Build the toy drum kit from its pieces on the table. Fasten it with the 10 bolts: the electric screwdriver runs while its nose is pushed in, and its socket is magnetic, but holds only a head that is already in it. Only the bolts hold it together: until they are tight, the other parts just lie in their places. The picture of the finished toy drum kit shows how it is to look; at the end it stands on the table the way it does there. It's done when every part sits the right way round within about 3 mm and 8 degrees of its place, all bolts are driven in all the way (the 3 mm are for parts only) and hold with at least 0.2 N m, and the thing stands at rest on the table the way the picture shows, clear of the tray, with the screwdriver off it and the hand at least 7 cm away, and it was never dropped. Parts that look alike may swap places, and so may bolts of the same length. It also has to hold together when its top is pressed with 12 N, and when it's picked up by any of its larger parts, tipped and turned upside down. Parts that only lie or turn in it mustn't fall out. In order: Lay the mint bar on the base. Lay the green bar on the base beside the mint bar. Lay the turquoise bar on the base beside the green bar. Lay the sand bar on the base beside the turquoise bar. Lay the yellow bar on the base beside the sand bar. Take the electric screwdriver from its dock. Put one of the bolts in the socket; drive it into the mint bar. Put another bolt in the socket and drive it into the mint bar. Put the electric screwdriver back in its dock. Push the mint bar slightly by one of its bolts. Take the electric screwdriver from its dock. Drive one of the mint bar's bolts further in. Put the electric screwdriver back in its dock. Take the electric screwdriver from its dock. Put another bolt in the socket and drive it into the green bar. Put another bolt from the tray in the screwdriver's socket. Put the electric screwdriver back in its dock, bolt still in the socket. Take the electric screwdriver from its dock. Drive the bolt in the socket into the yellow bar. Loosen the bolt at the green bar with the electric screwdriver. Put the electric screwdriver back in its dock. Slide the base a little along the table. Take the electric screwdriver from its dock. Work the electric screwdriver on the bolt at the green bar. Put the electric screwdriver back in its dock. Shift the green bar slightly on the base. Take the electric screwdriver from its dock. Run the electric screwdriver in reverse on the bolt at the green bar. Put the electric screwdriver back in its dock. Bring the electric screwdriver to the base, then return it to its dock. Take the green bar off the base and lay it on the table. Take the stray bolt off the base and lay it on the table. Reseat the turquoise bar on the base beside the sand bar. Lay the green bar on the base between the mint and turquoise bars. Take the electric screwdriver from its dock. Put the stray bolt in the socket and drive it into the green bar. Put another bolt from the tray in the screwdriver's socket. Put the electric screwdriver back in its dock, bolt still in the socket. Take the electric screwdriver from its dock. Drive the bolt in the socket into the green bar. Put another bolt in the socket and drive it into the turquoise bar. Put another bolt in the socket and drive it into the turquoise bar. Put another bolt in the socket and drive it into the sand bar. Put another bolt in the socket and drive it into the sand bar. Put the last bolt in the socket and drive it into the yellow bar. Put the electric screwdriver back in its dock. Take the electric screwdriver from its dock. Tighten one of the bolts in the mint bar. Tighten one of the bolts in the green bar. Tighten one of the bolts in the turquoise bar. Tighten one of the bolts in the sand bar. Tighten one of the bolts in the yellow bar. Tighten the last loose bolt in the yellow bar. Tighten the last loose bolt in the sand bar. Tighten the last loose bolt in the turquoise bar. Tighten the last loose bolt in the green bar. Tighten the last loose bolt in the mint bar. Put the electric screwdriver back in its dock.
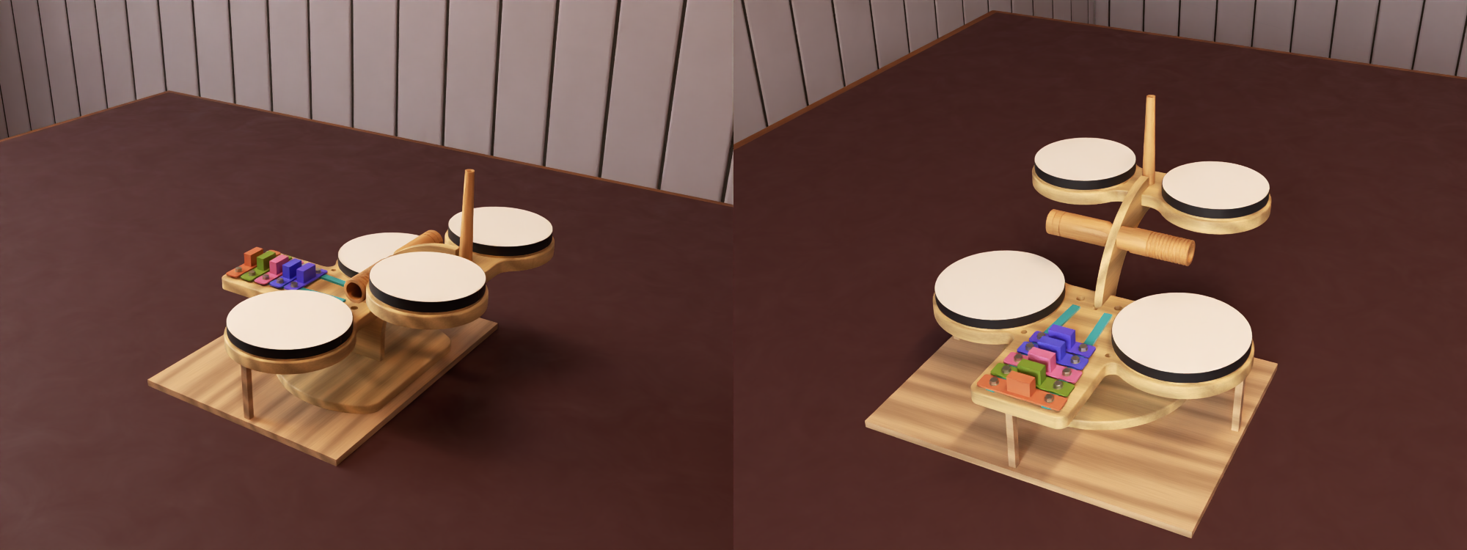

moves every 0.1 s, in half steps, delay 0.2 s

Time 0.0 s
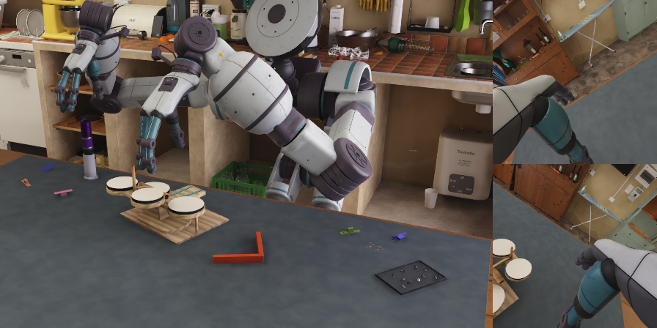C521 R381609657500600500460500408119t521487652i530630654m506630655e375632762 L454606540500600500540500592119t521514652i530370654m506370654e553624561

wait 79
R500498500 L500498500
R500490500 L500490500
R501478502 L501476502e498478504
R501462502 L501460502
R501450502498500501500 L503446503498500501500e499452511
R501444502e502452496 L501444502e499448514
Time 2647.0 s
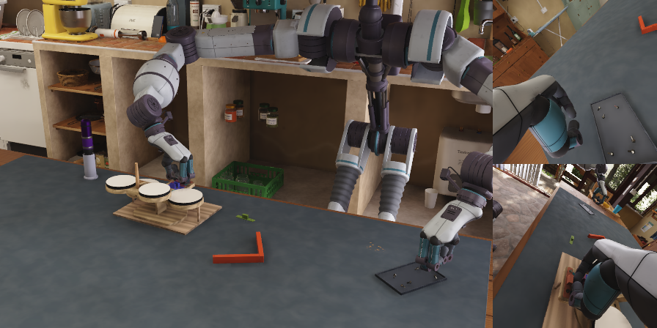C521 R446679665502600499577498436000t524550632i528565635m509555586e440592784 L609678541500600500578500562000t524456634i527428636m509446593e719626626

R501484502
R501482502
R500482500
R500486500
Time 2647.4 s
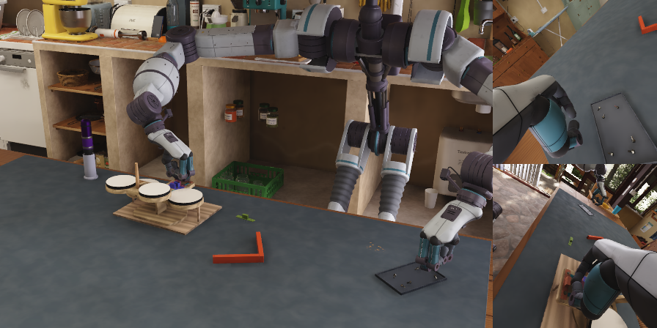C521 R447676665502600499577498436000t524550632i528565635m509555585e441591785 L609678541500600500578500562000t524456634i527428636m509446593e719626626

R500490500
R500494500
hold
hold
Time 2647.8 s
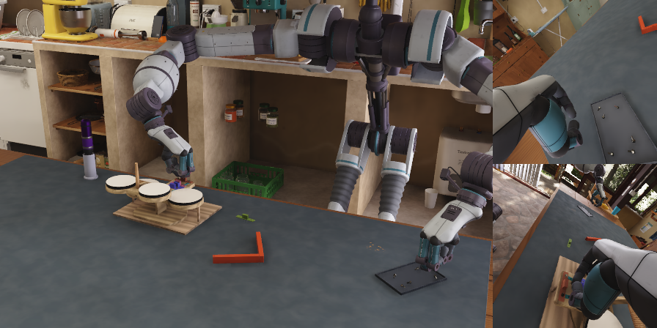C521 R446673665502600499577498436000t524550632i528565635m509555585e441590785 L609678541500600500578500562000t524456634i527428636m509446593e719626626

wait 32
Ri500499500
hold
hold
hold
Ri500499499
hold
hold
hold
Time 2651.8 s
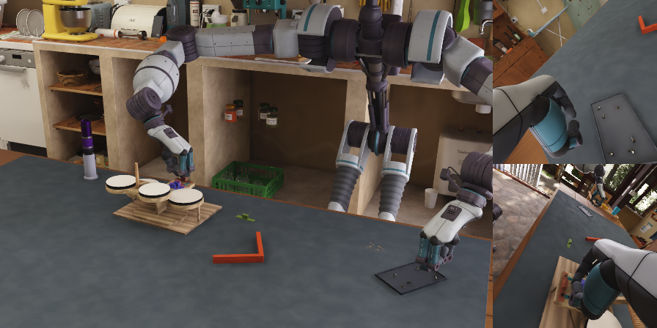C521 R447673665502600499577498436000t524550632i528565635m509555585e441590785 L609678541500600500578500562000t524456634i527428636m509446593e719626626

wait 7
R502498499
R503494498
R507492496500502500500
R512492493500504500500
R518490487500506500500
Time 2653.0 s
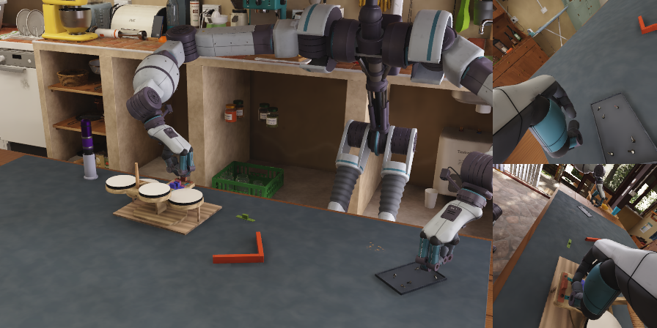C521 R447673665502600499577498436000t524550632i528565635m509555585e441590785 L609678541500600500578500563000t524456634i527428636m509446593e719626626

R523488481498506501500
R534488474498508501500
R541490472500510500500
R550490467499512498500e498494485
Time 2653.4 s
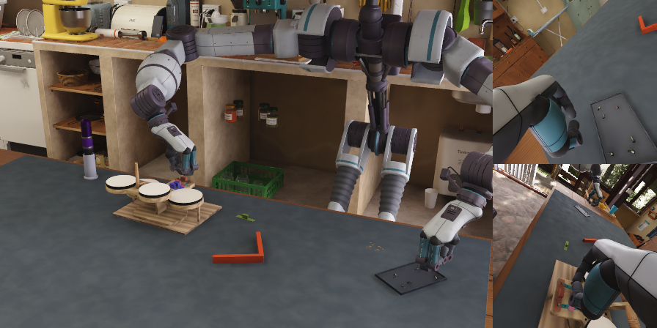C521 R451671662501600499574498433000t524550632i528565635m509555585e440590784 L609678541500600500578500563000t524456634i527428636m509446593e719626626

R553492465500514500500
R560492460500514500500
R567496456500516500500
R572492448498518501500
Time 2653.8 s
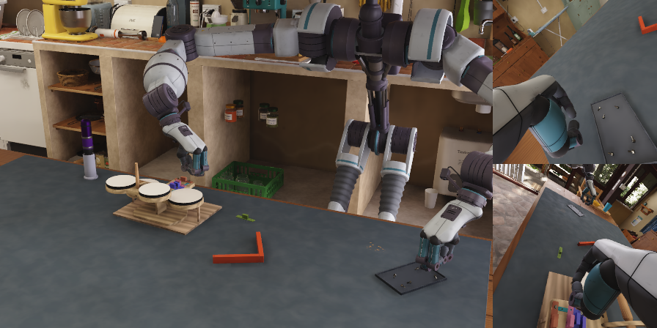C521 R462669655501600499567498426000t524550632i528565635m509555585e440590780 L609678540500600500578500563000t524456634i527428636m509446593e719626626

R579490441500518500500e494502452
R585494443500520500500
R589498447500520500500
R591502446498520501500e499506437
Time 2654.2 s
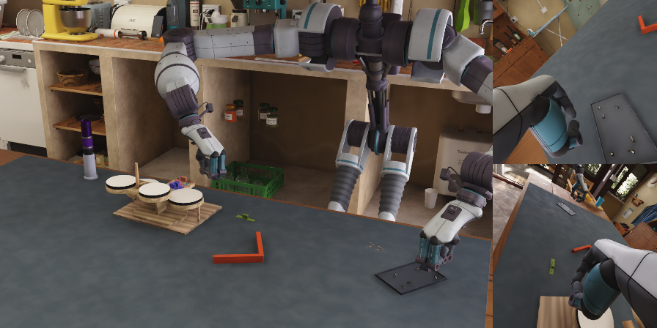C521 R477667644501600500557499418000t524550632i528565635m509555585e439591770 L609678541500600500578500563000t524456634i527428636m509446593e719626626

R590502440498520501500
R586498437497520499500
R585500443500520500500e506512419
R585498443498520501500i500499500
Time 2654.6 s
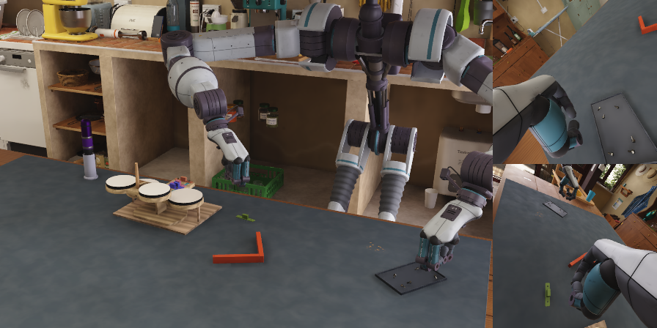C521 R498667630501600499543499410000t524550632i528565635m509555585e439593755 L609678541500600500578500563000t524456634i527428636m509446593e719626626

R586498442498520501500
R586500442498520501500e520522407
R581504445500520500500
R579508449500520500500
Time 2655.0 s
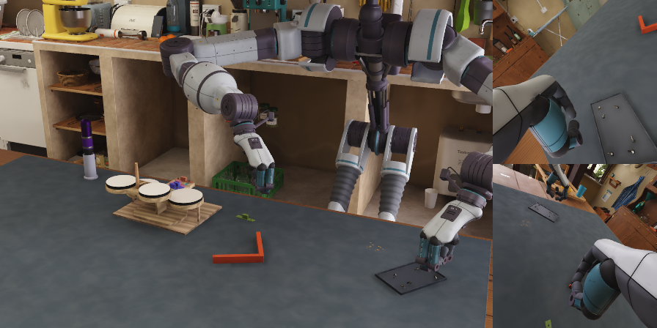C521 R514667619501600499531499405000t524550633i528565635m509555585e442597736 L609678541500600500578500563000t524456634i527428636m509446593e719626626

R575514454500520500500e532528414
R570522454498518501500
R566528454499518503500
R561534458499518503500
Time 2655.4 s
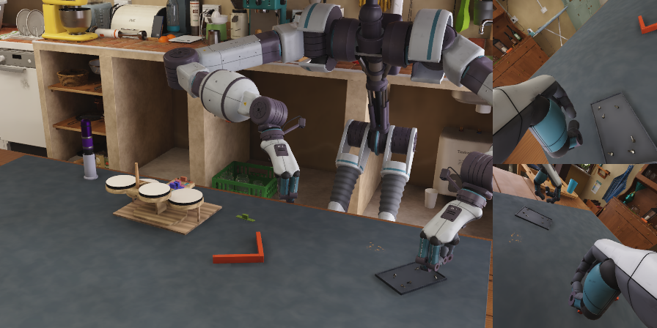C521 R530669609501600500517500401000t524550633i528565635m509555585e448602718 L609678541500600500578500562000t524456634i527428636m509446593e719626626

R554538462498516501500e542536434
R548542468500514500500
R544546473500514500500
R538544478498512501500
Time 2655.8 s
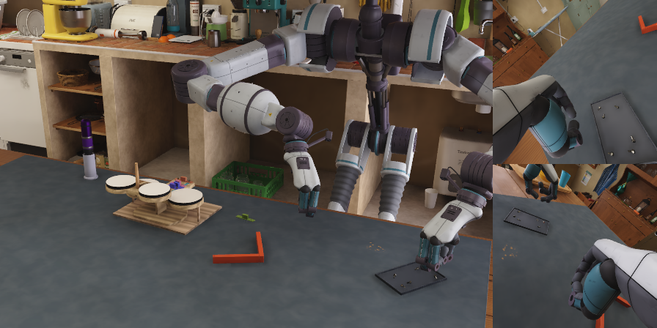C521 R543677599500600500504500400000t524550633i528565635m509555585e457610704 L609678541500600500578500562000t524456634i527428636m509446593e719626626

R528544485498508501500
R519542488498506501500e523524481
R514544489500506500500
R511538491500506500500
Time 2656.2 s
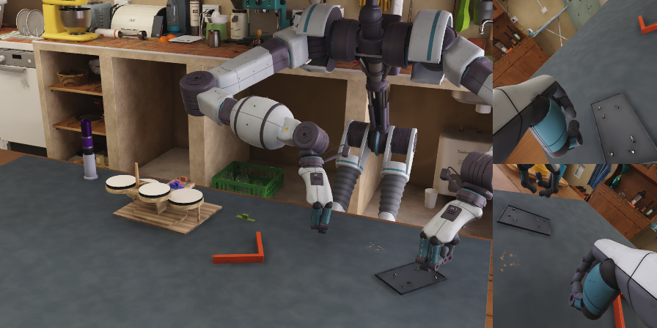C521 R550686595500600500497500400000t524550633i528565635m509555585e463617698 L609678541500600500578500563000t524456634i527428636m509446593e719626626

R508536495
R505526497
R501518497
R499510498498502501500
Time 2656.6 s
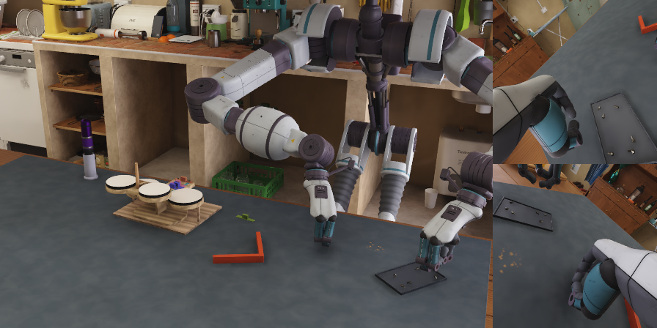C521 R551693594500600500494500400000t524550633i528565635m509555585e466622696 L609678541500600500578500563000t524456634i527428636m509446593e719626626

R500508500
R501506502500500500500
hold
hold
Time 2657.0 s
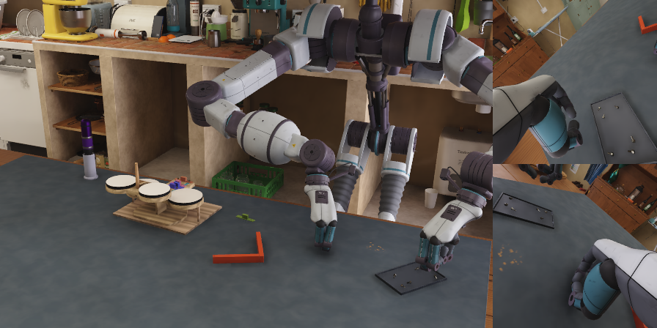C521 R551695594500600500494500400000t524550633i528565635m509555585e467623696 L609678541500600500578500562000t524456634i527428636m509446593e719626626

hold
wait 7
R500502500t500499500i500501500m500500502
Rt500496500i499505500m500500505
Rt500493501i499508501m500500507
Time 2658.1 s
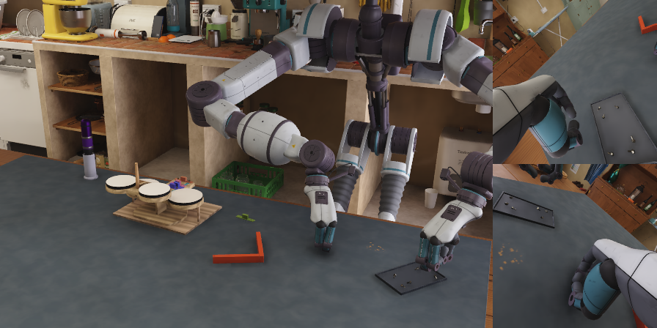C521 R551696594500600500494500400000t524549633i528565635m509555585e467623697 L609678541500600500578500563000t524456634i527428636m509446593e719626626

Rm500500506
R501500502i499504500
Rt500499500i500502500
hold
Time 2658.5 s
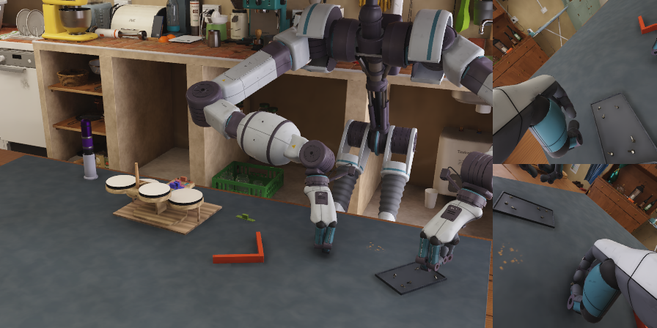C521 R551696594500600500494500400000t524543633i527573636m509555593e467623697 L609678541500600500578500562000t524456634i527428636m509446593e719626626

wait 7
R500498500
R499494498
R499486498
R496480498e493484497
R488472500
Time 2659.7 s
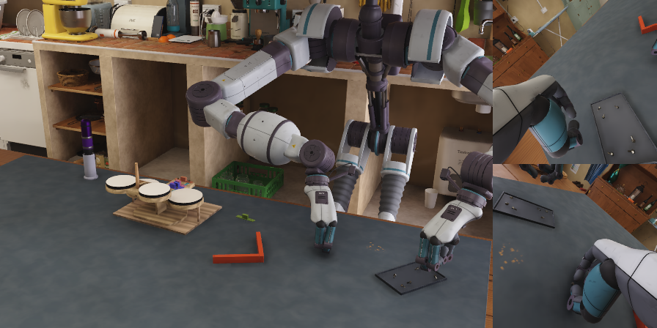C521 R551694594500600500494500400001t524543633i527574636m509555593e467623697 L609678541500600500578500562000t524456634i527428636m509446593e719626626

R481466500
R477464500
R475466501
R479474501
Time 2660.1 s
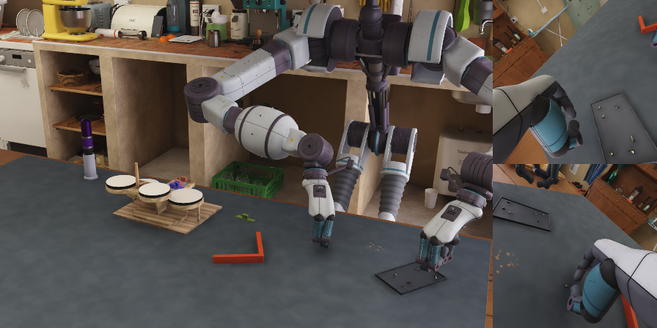C521 R549689594500600500494500400001t524543633i527574636m509555593e464618698 L609678541500600500578500562000t524456634i527428636m509446593e719626626

R486482500
hold
R497498499
hold
